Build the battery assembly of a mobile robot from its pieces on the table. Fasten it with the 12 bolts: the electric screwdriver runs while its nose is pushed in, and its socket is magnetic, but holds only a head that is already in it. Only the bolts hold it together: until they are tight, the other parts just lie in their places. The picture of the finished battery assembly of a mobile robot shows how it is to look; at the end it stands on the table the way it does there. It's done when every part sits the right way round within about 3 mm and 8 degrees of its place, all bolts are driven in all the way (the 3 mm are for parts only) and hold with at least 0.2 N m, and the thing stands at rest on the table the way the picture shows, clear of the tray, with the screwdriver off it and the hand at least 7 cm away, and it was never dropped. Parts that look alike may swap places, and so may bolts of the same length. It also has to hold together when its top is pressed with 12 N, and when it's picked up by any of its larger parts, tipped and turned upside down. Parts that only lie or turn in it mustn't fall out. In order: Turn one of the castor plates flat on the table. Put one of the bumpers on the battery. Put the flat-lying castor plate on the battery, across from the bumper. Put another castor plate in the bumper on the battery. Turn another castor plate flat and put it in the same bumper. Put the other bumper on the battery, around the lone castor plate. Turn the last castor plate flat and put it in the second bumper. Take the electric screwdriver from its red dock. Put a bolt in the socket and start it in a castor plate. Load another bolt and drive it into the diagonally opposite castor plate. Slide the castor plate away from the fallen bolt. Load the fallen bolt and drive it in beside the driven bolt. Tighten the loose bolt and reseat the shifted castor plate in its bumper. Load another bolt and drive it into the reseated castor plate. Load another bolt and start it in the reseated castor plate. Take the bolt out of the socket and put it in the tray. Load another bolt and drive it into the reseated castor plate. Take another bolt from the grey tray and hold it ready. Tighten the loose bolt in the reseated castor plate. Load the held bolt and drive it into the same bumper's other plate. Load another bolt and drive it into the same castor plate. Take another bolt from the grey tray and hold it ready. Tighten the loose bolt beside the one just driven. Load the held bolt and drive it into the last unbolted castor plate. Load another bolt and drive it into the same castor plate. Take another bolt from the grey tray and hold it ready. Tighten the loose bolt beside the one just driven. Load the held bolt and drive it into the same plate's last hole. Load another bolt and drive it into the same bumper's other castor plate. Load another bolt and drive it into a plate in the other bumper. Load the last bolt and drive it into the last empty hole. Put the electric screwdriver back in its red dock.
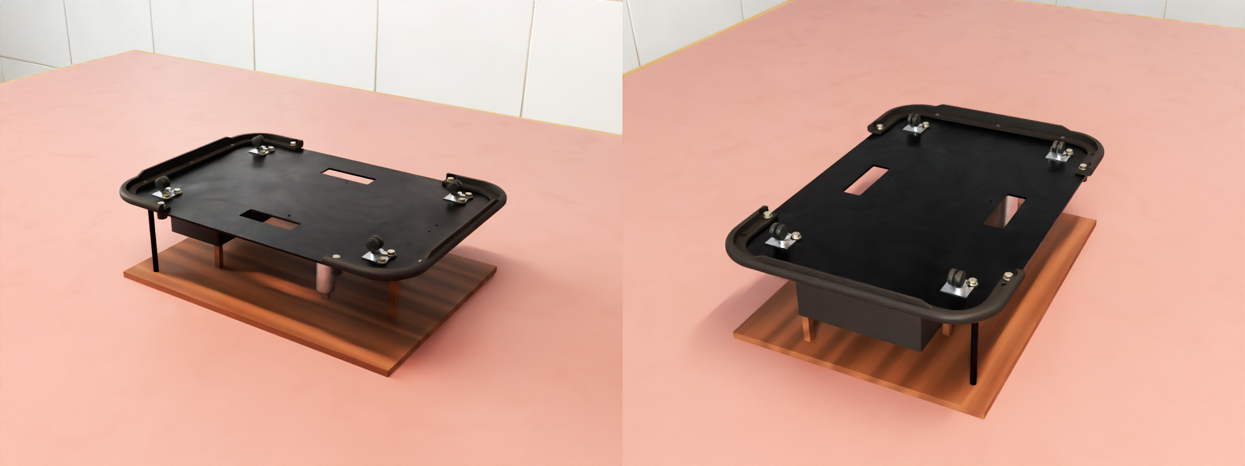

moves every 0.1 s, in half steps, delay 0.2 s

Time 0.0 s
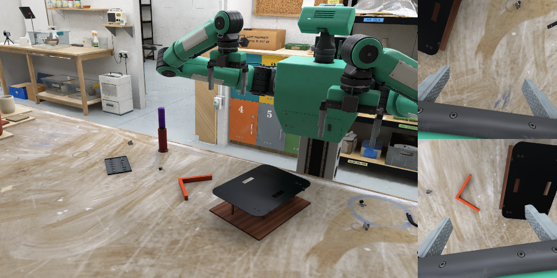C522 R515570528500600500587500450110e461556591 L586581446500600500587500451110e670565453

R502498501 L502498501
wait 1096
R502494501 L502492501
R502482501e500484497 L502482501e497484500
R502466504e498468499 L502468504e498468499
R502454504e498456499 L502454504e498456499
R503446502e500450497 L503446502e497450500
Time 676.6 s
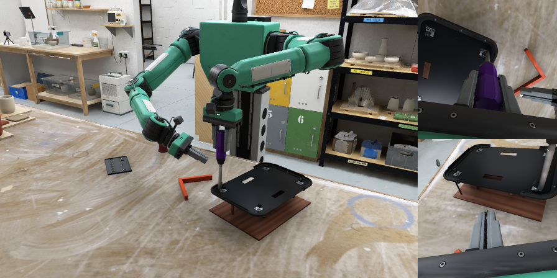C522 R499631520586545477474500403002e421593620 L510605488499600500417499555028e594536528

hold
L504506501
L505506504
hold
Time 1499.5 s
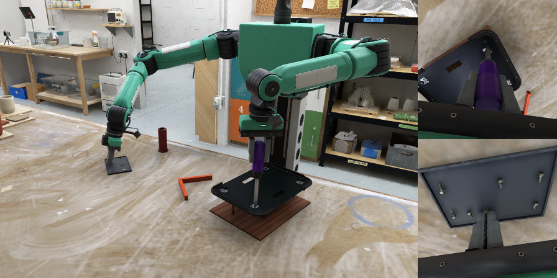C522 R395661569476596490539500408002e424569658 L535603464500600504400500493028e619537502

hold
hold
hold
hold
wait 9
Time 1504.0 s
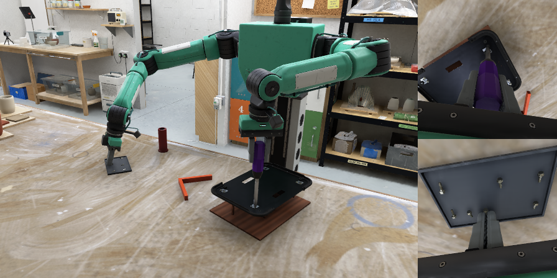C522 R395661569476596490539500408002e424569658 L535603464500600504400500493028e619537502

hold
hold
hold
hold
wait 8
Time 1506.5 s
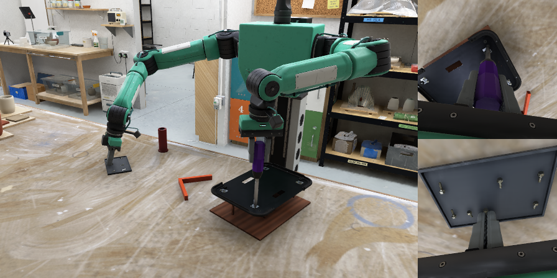C522 R395661569476596490539500408002e424569658 L535603464500600504400500493028e619537502

hold
hold
hold
hold
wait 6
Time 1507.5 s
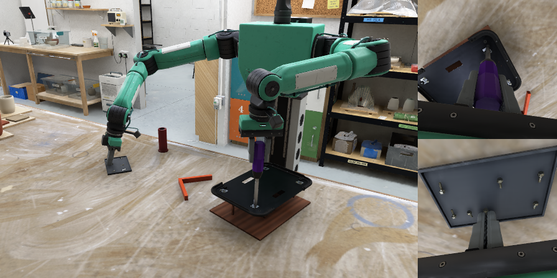C522 R395661569476596490539500408002e424569658 L535603464500600504400500493028e619537502

hold
hold
hold
hold
hold
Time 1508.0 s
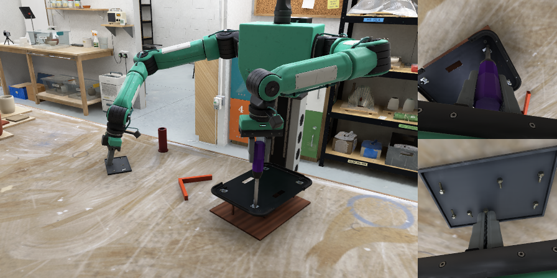C522 R395661569476596490539500408002e424569658 L535603464500600504400500493028e619537502

hold
hold
hold
hold
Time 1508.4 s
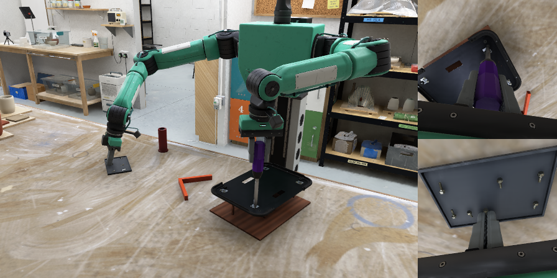C522 R395661569476596490539500408002e424569658 L535603464500600504400500493028e619537502

hold
hold
hold
hold
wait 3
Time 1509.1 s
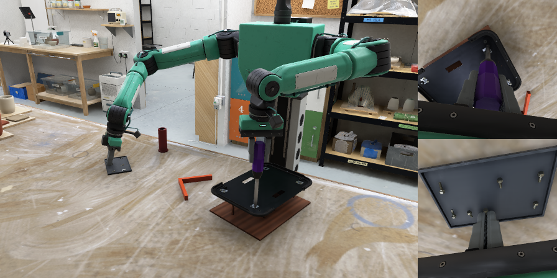C522 R395661569476596490539500408002e424569658 L535603464500600504400500493028e619537502

hold
hold
hold
hold
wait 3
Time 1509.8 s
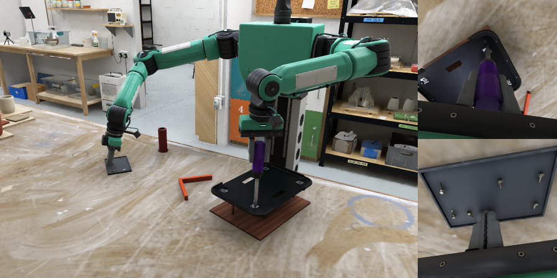C522 R395661569476596490539500408002e424569658 L535603464500600504400500493028e619537502

hold
hold
hold
hold
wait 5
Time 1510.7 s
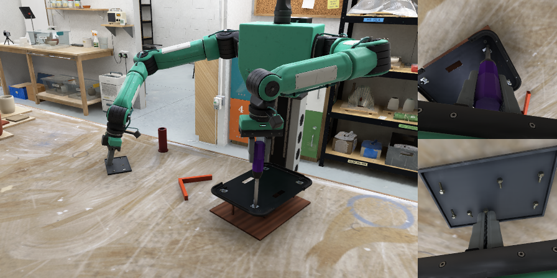C522 R395661569476596490539500408002e424569658 L535603464500600504400500493028e619537502

hold
hold
hold
hold
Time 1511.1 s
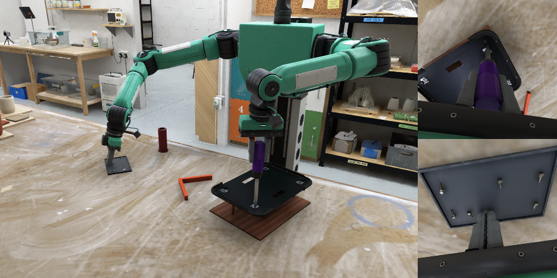C522 R395661569476596490539500408002e424569658 L535603464500600504400500493028e619537502

hold
hold
hold
hold
hold
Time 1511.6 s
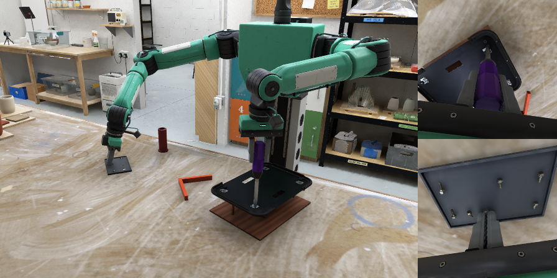C522 R395661568476596490539500408002e424569658 L535603464500600504400500493028e619537502

hold
hold
hold
hold
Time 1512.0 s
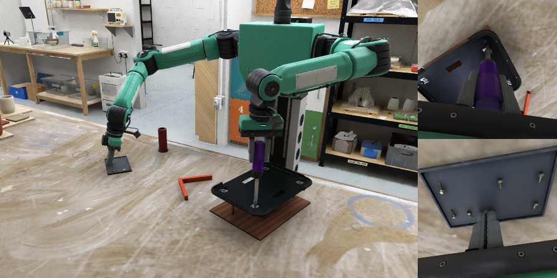C522 R395661568476596490539500408002e424569658 L535603464500600504400500493028e619537502

hold
hold
hold
hold
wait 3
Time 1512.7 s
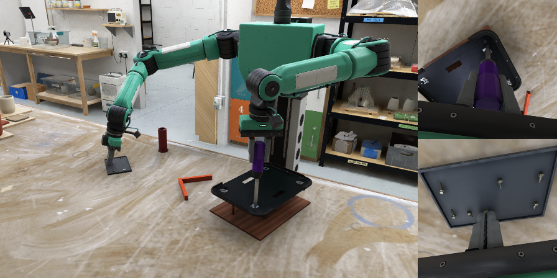C522 R395661568476596490539500408002e424569658 L535603464500600504400500493028e619537502

hold
hold
hold
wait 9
R502494501
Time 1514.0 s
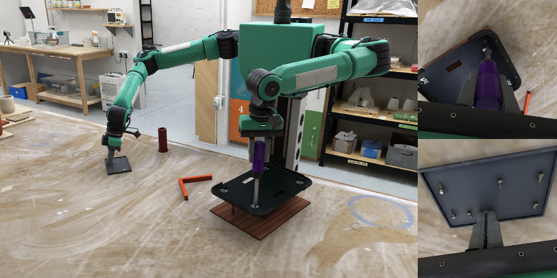C522 R395661568476596490539500408002e424569658 L535603464500600504400500493028e619537502

R502488501 L504498501
R502478501
R507472500500500497500 L507498500
R521466495503504492500 L509498502
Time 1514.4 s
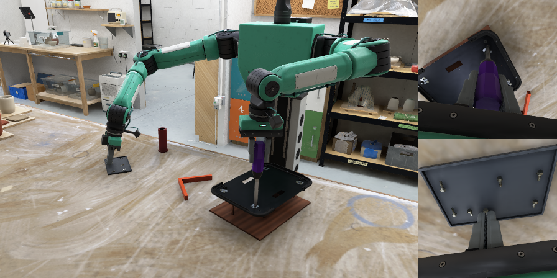C522 R395659569476596490539500408002e424569659 L535604464500600505400500493028e619537502

R533464489506508489500 L509498502
R549466481505512484500 L508498499
R565470476507516478500 L508498499
R584474467509520472500
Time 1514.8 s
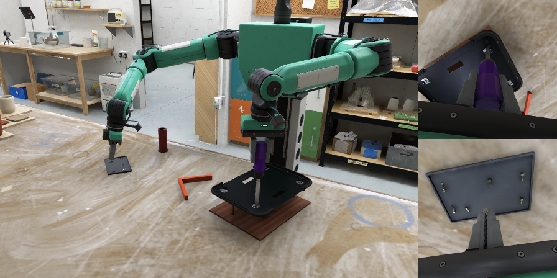C522 R400653567482598492536499407002e424567658 L536603464500600504400500493028e620537502

R596480464509522467500 L506498499
R606482461507524463500e508508449 L507498498
R609482461506526462500 L508500496
R609480456504526461500 L510498497
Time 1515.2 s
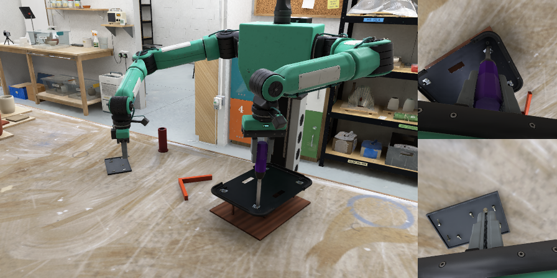C522 R418648560503600500521499402002e425567651 L537603463500600505400500493028e621537502

R608482455503526460500 L508498499
R607484453501526461500 L506498499
R608484451499526462500 L504498498
R606482454496526462500 L502500497
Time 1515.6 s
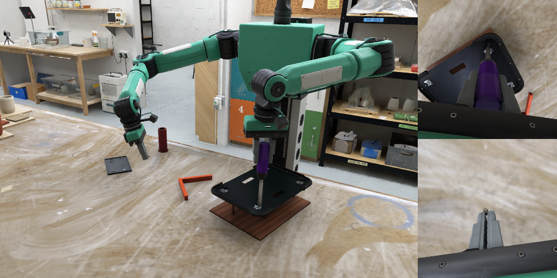C522 R441644550532595499500499400002e427570643 L538603462500600505400500493028e621537502

R601478455494526461500 L502500497
R601476451491526461500e515532484 L502500497
R599476447490526463500 L502500497
R599474447489526462500 L501500496
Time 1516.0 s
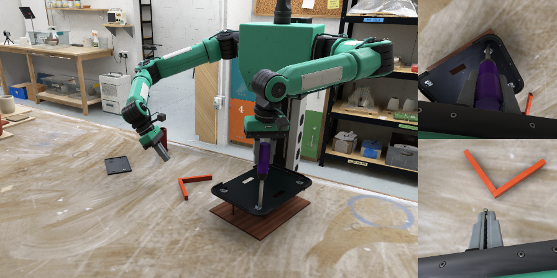C522 R464640540556582488481499402002e430577638 L539604462500600505400500493028e621538502

R594472450487526463500 L501500496
R589474454485526466500
R579478461487522470500 L500494500
R565482469489518477500e516532492
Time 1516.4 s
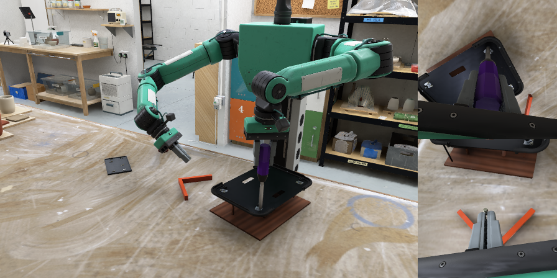C522 R485635528572562470462500408002e433585636 L538604460500600505400501493028e620538502

R549486477490514483500 Le489496502
R531490485494508488500
R520492493496504492500 L500496503
R510496497 L502498504
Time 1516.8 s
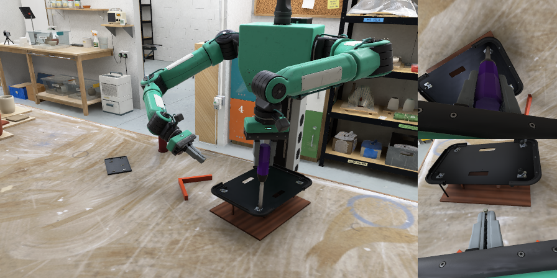C522 R497632521577548457451500413002e436592636 L538604460500600505400500493028e620537502

L504498505
L502498504
hold
L499496502
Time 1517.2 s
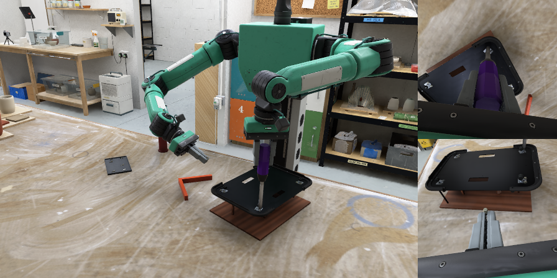C522 R499631520577545456450501413002e437593636 L538604461500600504400500493028e620537502

L500496500
L502496501
L503496502
hold
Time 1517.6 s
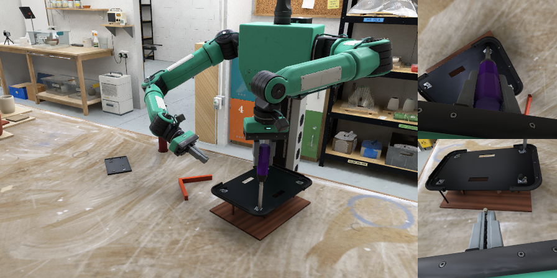C522 R499632520577545456450501413002e437593636 L538604460500600505400500493028e620537502

hold
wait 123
L500498503
L500502503
L500506503
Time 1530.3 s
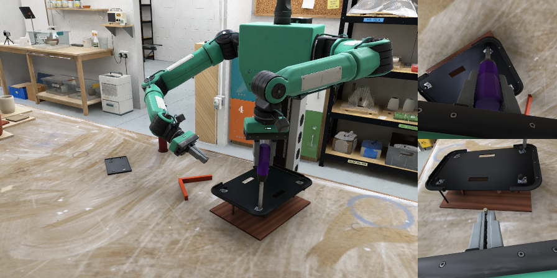C522 R499632520577545456450501413002e437593636 L538604460500600505400500493028e620537502

L502506501
L502508501
R502498501 L504506501
L505504504
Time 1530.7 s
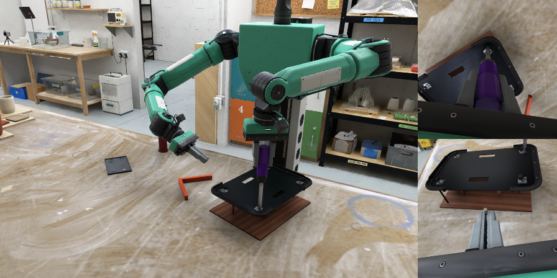C522 R499631521577545456450500413002e437593636 L538605460500600505400500493028e620538502

L504504505
L502506504
L499506502
L500506500
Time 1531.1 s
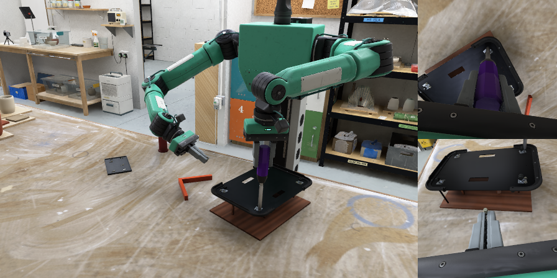C522 R499631521577545456450501413002e437593636 L538605461500600504400500493028e620538502

L504506501
hold
L505506504
hold
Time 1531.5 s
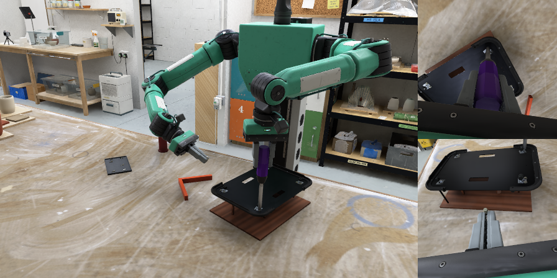C522 R499631521577545456450501413002e437593636 L538605461500600504400500493028e620538502

hold
L502506501
hold
hold
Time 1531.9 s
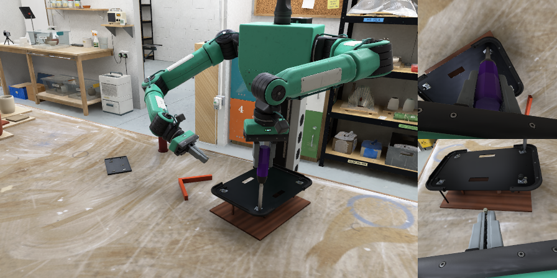C522 R499631521577545456450501413002e437593636 L538605461500600504400500493028e620538502

hold
hold
hold
hold
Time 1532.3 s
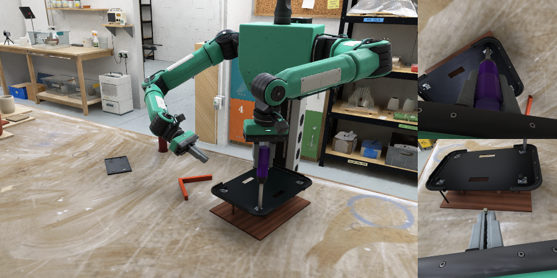C522 R499631521577545456450501413002e437593636 L538606461500600504400500493028e620538502

hold
L503502502
L503498502
L503496502
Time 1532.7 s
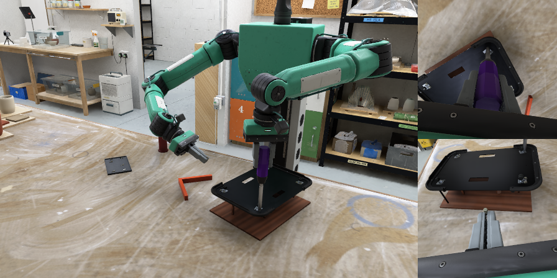C522 R499631521577545456450501413002e437593636 L538606461500600504400500493028e620538502

hold
hold
L500498503
hold
hold
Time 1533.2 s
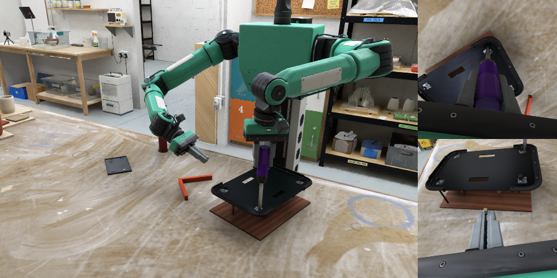C522 R499631521577545456450501413002e437593636 L538605461500600504400500493028e620538502

hold
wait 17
L503494502
L503492502
L503488502
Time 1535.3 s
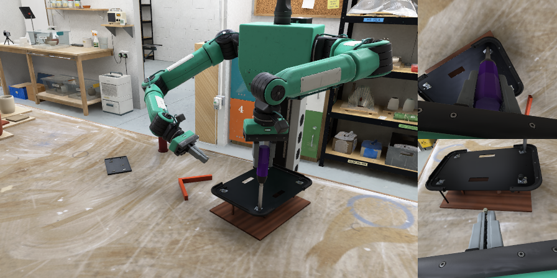C522 R499631521577545456450501413002e437593636 L538605461500600504400500493028e620538502

L500484503
L500482503
L500486503
L502486501
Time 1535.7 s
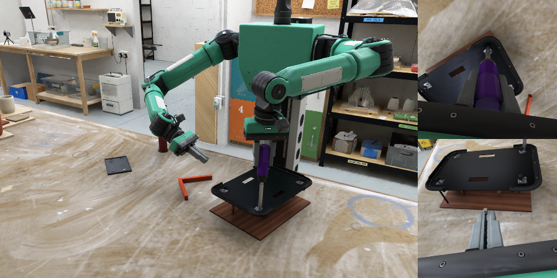C522 R499631520577545456450501413002e437593636 L538604461500600505400500493028e620537502

L503486500
L503486502
L502484504
L500484503
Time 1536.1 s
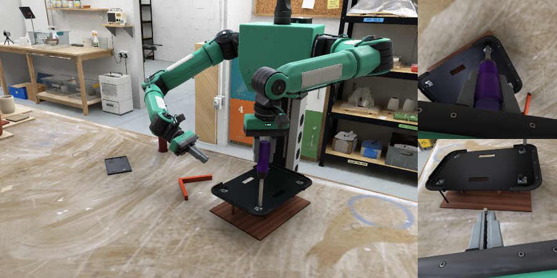C522 R499631521577545456450501413002e437593636 L538602460500600505400500493028e620536502

L500484503
L502484501
L502482501
L502484501
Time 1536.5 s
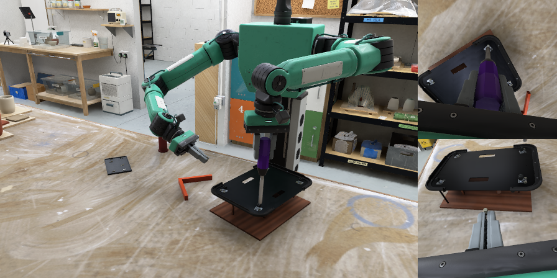C522 R499631521577545456450501413002e437593636 L538599461500600505400500493028e620535502

L502488501
L503492502
hold
hold
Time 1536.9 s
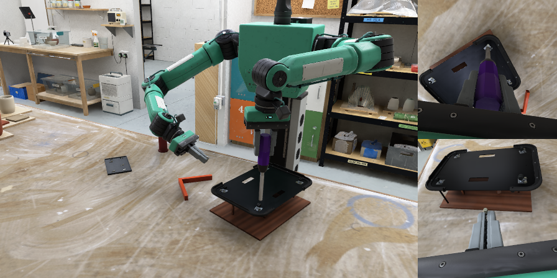C522 R499631521577545456450501413002e437593636 L538596460500600504400500493028e620534502

L500496503
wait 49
L500496507
L496494512
L490492520500498500500
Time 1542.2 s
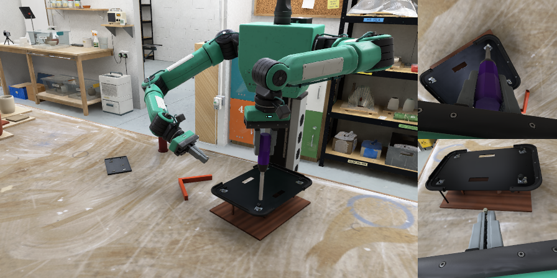C522 R499631521577545456450501413002e437593636 L538596460500600505400500493028e620534502

L483490530
L475488544499498502500
L467486558499496502500
L462484569500494500500
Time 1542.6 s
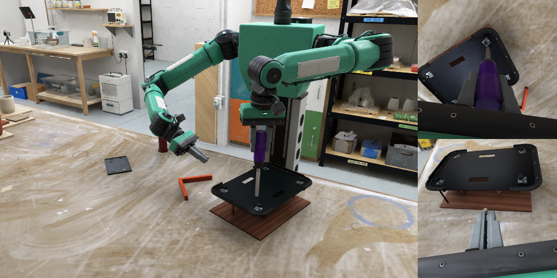C522 R499631521577545456450501413002e437593636 L535595465500600505400500492028e620533503

L452484579
L448484584500496500500
L446482587500494500500e457482511
L447480588502494501500
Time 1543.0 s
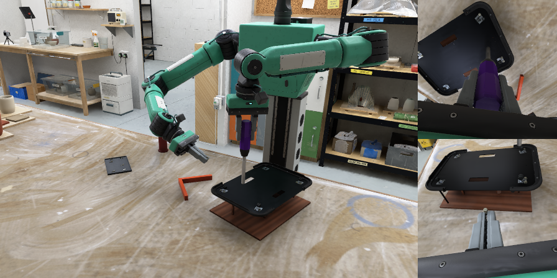C522 R499631521577545456450501413002e437593636 L525593480500600504401500489028e616531503

L447482588500494500500
L446484590500494500500
L447484588500494500500
L452484582
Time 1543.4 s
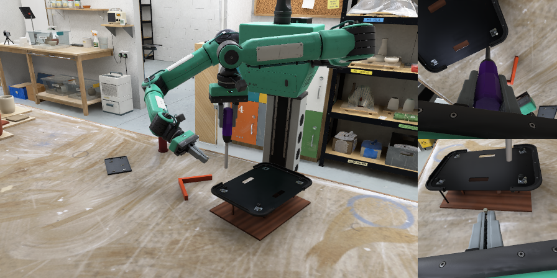C522 R499631521577545456450501413002e437593636 L513590499499600504401500484028e607527506

L459486569502496501500
L466486557502496501500
L475486544500496500500
L483488533
